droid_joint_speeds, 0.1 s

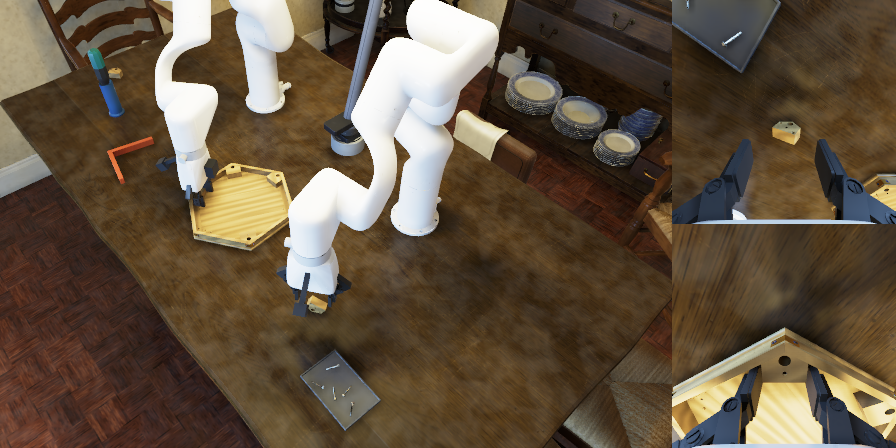R joints 12 18 20 132 -12 32 96, 443 -89 33, 0 -1 -100, -82 -57 0, 47. L joints 12 -3 -21 143 -2 40 28, 449 388 104, 0 0 -100, 58 -82 -1, 66. Camera 828 887 1084, -42 -48 -77, -75 66 0

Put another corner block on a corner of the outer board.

[0.00, 0.00, 0.00, 0.00, 0.00, 0.00, 0.00, 0.47, 0.03, -0.07, 0.05, 0.10, -0.27, -0.08, -0.32, 0.26]
